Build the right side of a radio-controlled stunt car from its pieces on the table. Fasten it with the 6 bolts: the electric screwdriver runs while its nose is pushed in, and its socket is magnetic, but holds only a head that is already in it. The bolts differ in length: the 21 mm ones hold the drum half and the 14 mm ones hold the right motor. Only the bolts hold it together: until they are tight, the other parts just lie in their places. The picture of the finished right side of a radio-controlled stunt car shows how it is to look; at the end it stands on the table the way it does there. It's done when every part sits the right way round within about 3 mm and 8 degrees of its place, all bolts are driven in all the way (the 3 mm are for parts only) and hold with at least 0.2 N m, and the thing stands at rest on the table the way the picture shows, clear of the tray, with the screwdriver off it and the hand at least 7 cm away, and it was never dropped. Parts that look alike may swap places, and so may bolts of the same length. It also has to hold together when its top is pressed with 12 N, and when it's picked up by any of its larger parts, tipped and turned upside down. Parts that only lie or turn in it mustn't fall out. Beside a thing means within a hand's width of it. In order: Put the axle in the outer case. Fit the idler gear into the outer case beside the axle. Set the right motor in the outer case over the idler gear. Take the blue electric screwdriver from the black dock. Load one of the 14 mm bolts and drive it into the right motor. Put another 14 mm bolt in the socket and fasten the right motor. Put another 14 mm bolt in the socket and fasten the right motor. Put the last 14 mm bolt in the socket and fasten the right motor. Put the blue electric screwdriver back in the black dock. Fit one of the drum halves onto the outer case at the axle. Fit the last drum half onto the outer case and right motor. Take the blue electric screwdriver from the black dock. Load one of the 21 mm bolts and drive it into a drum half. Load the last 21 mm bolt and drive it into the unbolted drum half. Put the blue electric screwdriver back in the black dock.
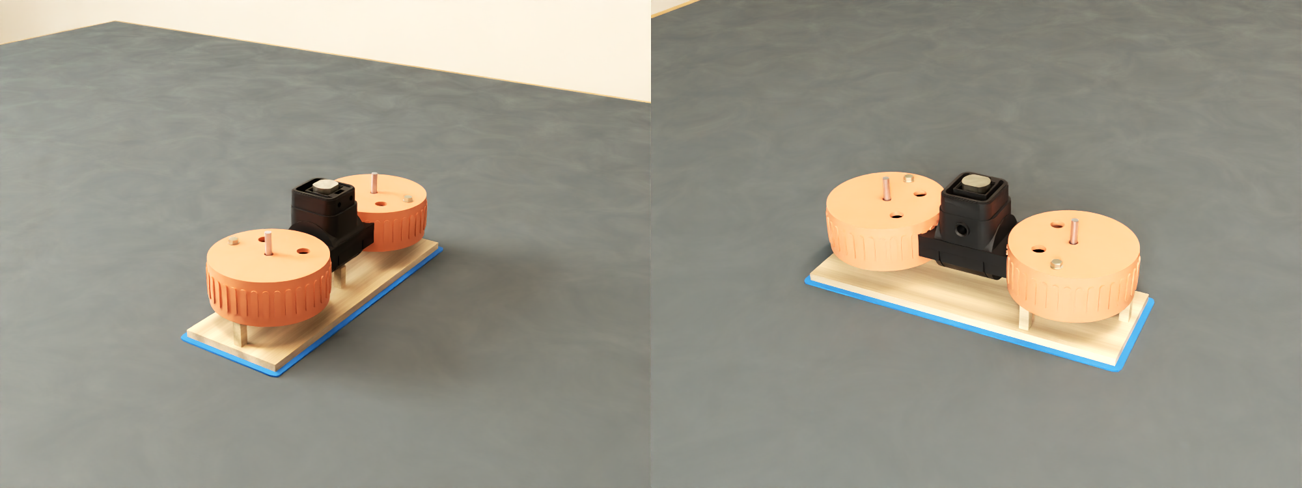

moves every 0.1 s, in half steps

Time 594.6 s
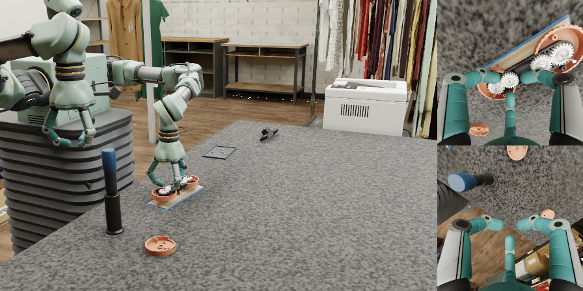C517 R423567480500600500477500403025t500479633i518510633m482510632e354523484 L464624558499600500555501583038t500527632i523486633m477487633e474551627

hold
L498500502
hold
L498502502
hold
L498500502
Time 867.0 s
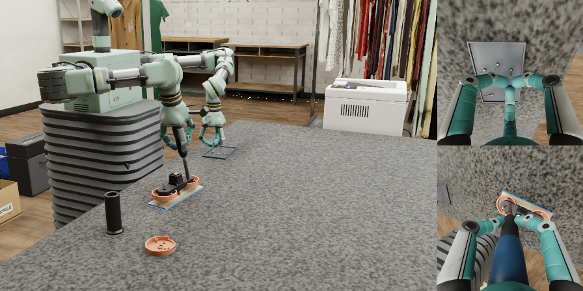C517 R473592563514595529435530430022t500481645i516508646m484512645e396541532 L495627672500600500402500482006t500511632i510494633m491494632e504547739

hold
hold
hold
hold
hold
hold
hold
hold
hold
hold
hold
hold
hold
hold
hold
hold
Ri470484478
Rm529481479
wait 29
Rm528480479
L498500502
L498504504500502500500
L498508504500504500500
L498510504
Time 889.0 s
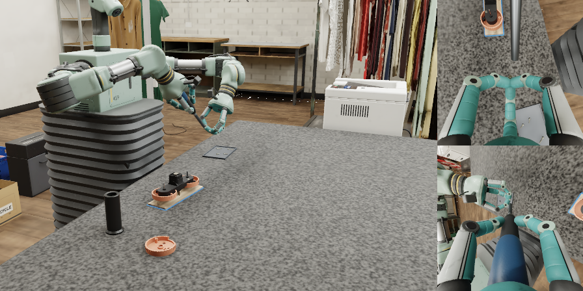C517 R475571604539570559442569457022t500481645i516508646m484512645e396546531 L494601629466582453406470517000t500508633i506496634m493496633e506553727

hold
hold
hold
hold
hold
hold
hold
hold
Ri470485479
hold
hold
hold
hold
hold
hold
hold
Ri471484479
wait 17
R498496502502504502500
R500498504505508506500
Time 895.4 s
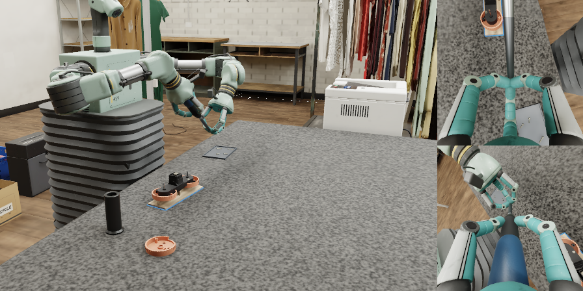C517 R480575608539570560486569429022t500481645i516508646m484512645e401548533 L493601629466582453406470517000t500508633i506496634m493496633e506553727

R500498500534566554500
R498498500537570558500
R498500500537570558500
R496498500537570558500
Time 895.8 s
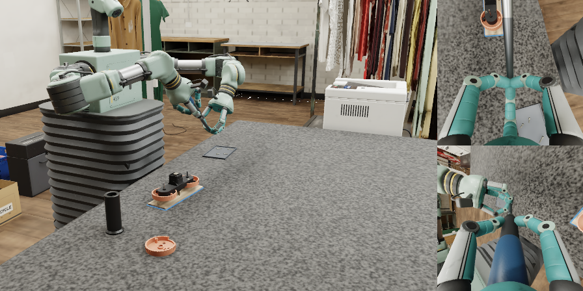C517 R480575608539570559443569455022t500481645i516508646m484512645e401548533 L494601629466582453406470517000t500508633i506496634m493496633e506553727

R496498500537570556500e500492500
R496498502537570558500
R496498502537572558500
R496498502535570556500
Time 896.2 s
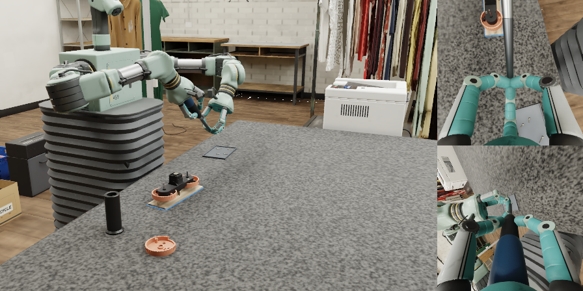C517 R480575608540571558415552495022t500481645i516508646m484512645e401547532 L493601629466582453406471517000t500508633i506496634m493496633e506552727

R496498504520542534500
R498496504498500500500
R500496504479462470500
R500496502468440451500
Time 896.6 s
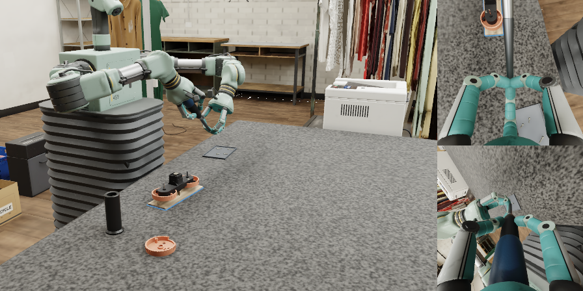C517 R480575608540571558412548501022t500481645i516508646m484512645e401546533 L494601629466582453406470517000t500508633i506496634m493496633e506553727

R500496502464434446500
R500496502463432444500
R500496502463430442500
R500496502463430442500
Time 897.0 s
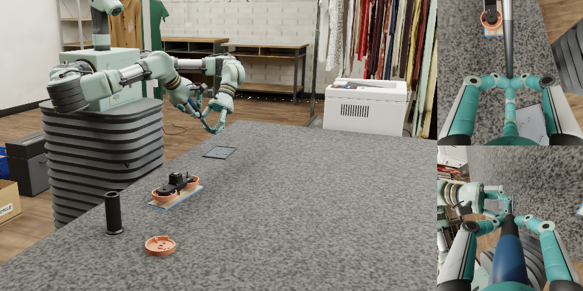C517 R480575608540571559436567463022t500481645i516508646m484512645e401547533 L493601629466582453406471517000t500508634i506496634m493497633e506552727

R500496502463428442500
R500496502463430444500
R498494502469444455500i471484479
R496492500480464470500
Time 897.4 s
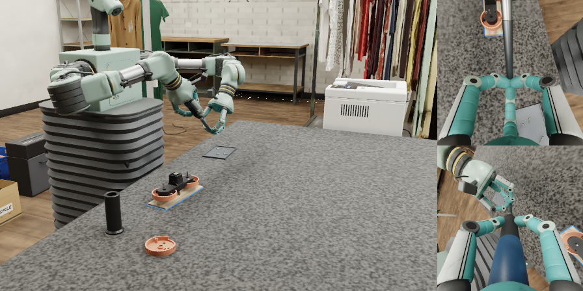C517 R480575608539570560480570431022t500481645i516508646m484512645e402548533 L494601629466582453406471517000t500508634i506496634m493497633e506552727

R494490499
R491486493
R491482491500502502500
R489478489503508506500
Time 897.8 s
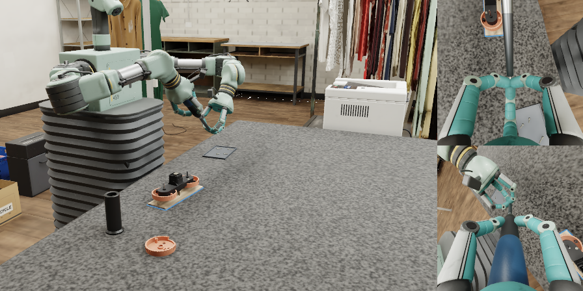C517 R480574607539570560485569429022t500481645i516508646m484512645e401548532 L493600629466582453406471517000t500508634i507496634m493497633e506552727

R489478489510520517500
R487480489517532526500 Li495502496
R485482492522544536500
R485484492527550541500 L498498500
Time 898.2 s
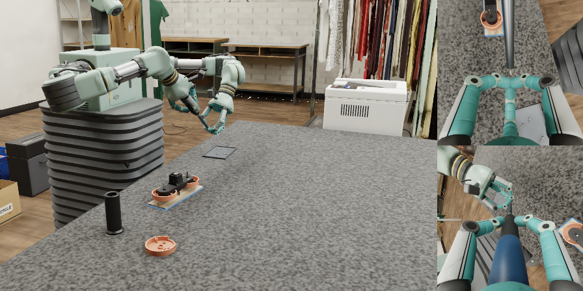C517 R478571605539570560464571439022t500481645i516508646m484512645e399546532 L494601629466582453406470517000t500507633i506498633m493496633e506552727

R487486493524546537500
R489488495520536530500
R494492497512524519500
hold
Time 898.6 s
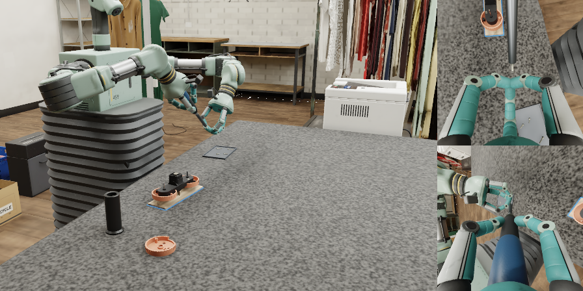C517 R477570604539570559443569456022t500481645i516508646m484512645e397546531 L493601629466582453406471517000t500506633i506498632m493496633e506553727

hold
hold
hold
hold
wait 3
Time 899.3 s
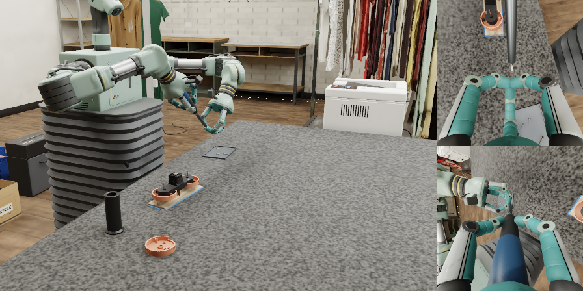C517 R477570604540570559442569457022t500481645i516508646m484512645e397546531 L493601629466582453406471517000t500506633i506498632m493496633e506553727

hold
hold
hold
hold
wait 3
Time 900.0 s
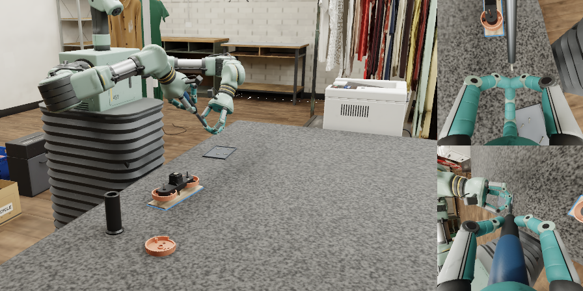C517 R477570604540570559442569457022t500481645i516508646m484512645e397546531 L493601629466582453406471517000t500506633i506498632m493496633e506553727

hold
hold
hold
hold
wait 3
